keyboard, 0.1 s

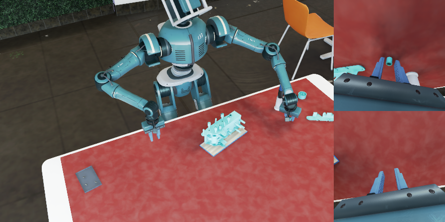R -157 1312 1234, 0 100 0, -91 0 -41, 29. L 629 1431 1453, 21 94 27, -80 0 60, 29. Base. Camera 1454, -5 67 74, 100 7 0

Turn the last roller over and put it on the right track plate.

L> x28
